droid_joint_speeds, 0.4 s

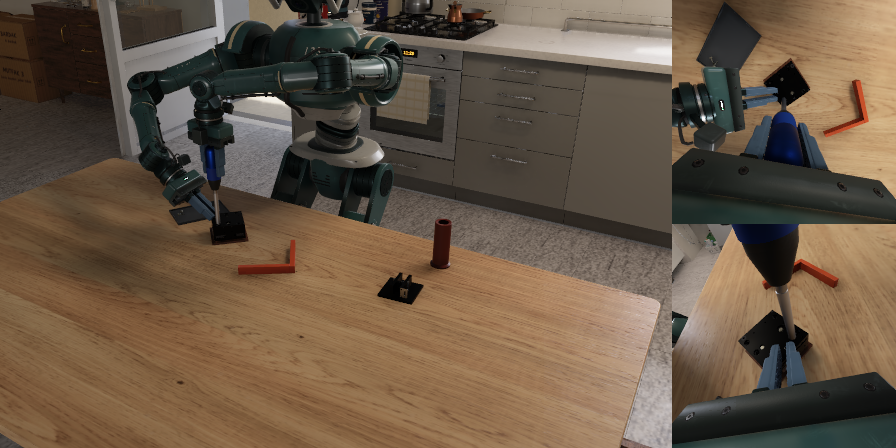R joints 70 41 -96 91 -52 43 -77, 440 -41 823, -11 78 -62, 99 15 1, 9. L joints 103 12 -103 89 -77 81 -108, 448 -9 954, 0 0 -100, 4 100 0, 35. Torso joints 367. Base. Camera 1525 1064 1551, -74 -49 -45, -55 83 0

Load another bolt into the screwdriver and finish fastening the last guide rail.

[0.00, 0.00, 0.00, 0.00, 0.00, 0.00, 0.00, 0.92, -0.01, -0.01, 0.00, 0.00, -0.01, 0.00, -0.02, 1.00, 0.000, 0.000, 0.000, 0.000]
